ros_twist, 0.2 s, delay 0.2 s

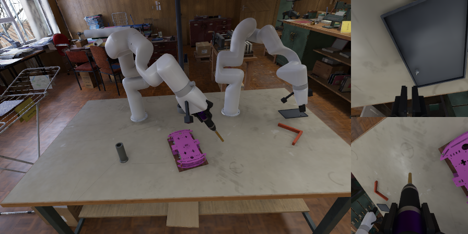R 518 87 290, -8 51 -86, -37 -81 -45, 31. L 168 743 71, 7 32 -95, -97 26 2, 6. Camera 1165 10 724, -83 -6 -55, -2 100 -8

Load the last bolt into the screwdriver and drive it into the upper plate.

right_twist: {linear: {x: 0.000, y: 0.001, z: 0.000}, angular: {x: 0.00, y: 0.00, z: 0.00}}
right_gripper: {position: 0.000}
left_twist: {linear: {x: -0.007, y: 0.001, z: -0.032}, angular: {x: 0.00, y: 0.00, z: 0.00}}
left_gripper: {position: 0.008}
